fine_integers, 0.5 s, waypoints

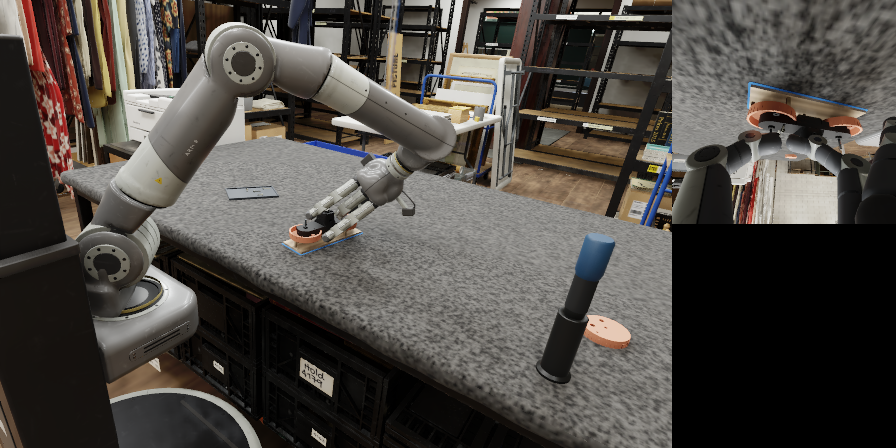R 520 -166 66, -6 67 -74, -100 -9 -1, 5, tips 0 -15 158, 30 124 158, 0 13 160, -30 124 157. Base. Camera -236 -680 427, 75 53 -40, 60 -80 7
52038,-16563,6596,-18903,17140,7171,482,0,-1520,15804,3034,12404,15756,0,1292,15997,-3034,12402,15745,0,0,0

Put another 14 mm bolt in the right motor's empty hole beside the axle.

52079,-16741,7504,-19235,17548,6740,464,0,-1478,15805,3034,12438,15747,0,1306,15990,-3034,12436,15712,0,0,-1
